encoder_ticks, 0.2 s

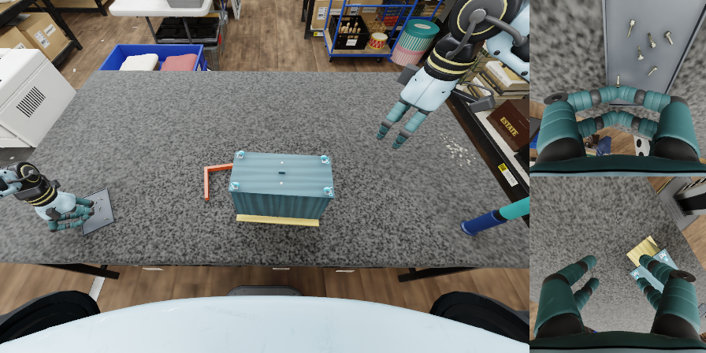R joints 90 64 -75 106 -86 104 88, 452 -289 1099, 0 0 -100, -71 71 0, 56, tips 18 -36 131, 19 36 131, -19 36 131, -19 -36 131. L joints 65 73 -107 58 -70 60 -80, 356 584 785, -13 -7 -99, 52 -85 -1, 0, tips 19 6 110, 19 -6 109, -19 -6 109, -19 6 109. Torso joints 750. Base. Head 0 58. Camera 122 1 1436, 53 0 -85, 0 -100 0
3069,2775,1192,3258,1072,3230,3048,56,18,-36,131,19,36,131,-19,36,131,-19,-36,131,2788,2875,826,2703,1249,2732,1141,0,19,6,110,19,-6,109,-19,-6,109,-19,6,109,750,0,0,2048,2049,2708

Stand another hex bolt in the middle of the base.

3069,2774,1192,3257,1071,3230,3048,56,18,-36,131,19,36,131,-19,37,131,-19,-36,131,2791,2887,827,2721,1248,2734,1145,0,19,2,107,19,0,104,-19,0,105,-19,0,105,750,0,0,2048,2048,2708
